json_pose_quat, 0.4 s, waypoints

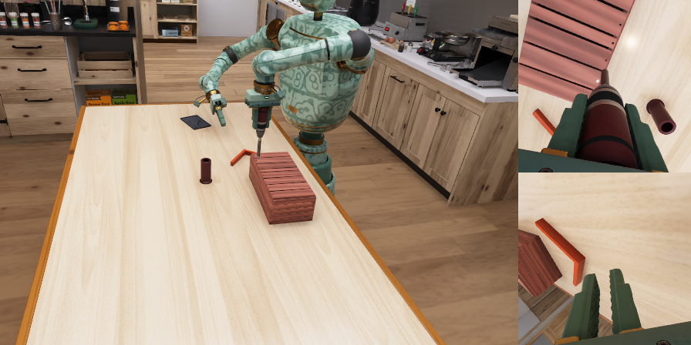R 414 -172 837, 8 75 -66, -33 -60 -73, 12. L 542 257 1025, 0 -1 -100, 97 -25 0, 34. Base. Camera 1341 1231 1575, -55 -66 -51, -79 60 7
{"right": {"position": [0.414, -0.172, 0.837], "rotation": [0.413, -0.894, 0.170, 0.036], "gripper": 0.012}, "left": {"position": [0.542, 0.257, 1.025], "rotation": [0.001, 0.792, 0.611, -0.003], "gripper": 0.034}, "base": [0.000, 0.000, 0.000]}

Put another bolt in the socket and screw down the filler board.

{"right": {"position": [0.410, -0.223, 0.829], "rotation": [0.270, -0.828, 0.477, 0.122]}, "left": {"position": [0.543, 0.261, 1.016], "rotation": [0.001, 0.793, 0.610, -0.002], "gripper": 0.000}, "base": [0.000, 0.000, 0.001]}
